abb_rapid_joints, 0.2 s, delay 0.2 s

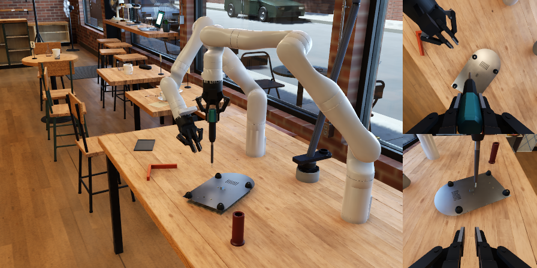R joints -35 39 -27 110 -29 54 127, 431 -237 902, -11 67 -73, 99 12 -4, 18. L joints 35 39 -33 52 20 93 58, 430 -90 1084, 0 0 -100, -88 47 0, 27. Camera 1146 1254 1576, -42 -84 -35, -90 44 0
T_ROB_R: MoveAbsJ [-34.5,39.2,-27.4,109.5,-28.6,54.2,127.3], vmax, fine, tool0;
T_ROB_R: g_MoveTo 18.0;
T_ROB_L: MoveAbsJ [34.9,39.2,-32.9,52.4,20.3,93.1,57.6], vmax, fine, tool0;
T_ROB_L: g_MoveTo 27.3;

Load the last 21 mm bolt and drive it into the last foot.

T_ROB_R: MoveAbsJ [-28.8,22.5,-18.4,111.0,-13.5,55.3,112.5], vmax, fine, tool0;
T_ROB_L: MoveAbsJ [39.5,39.2,-32.7,52.6,20.3,92.8,53.0], vmax, fine, tool0;
T_ROB_L: g_MoveTo 17.5;
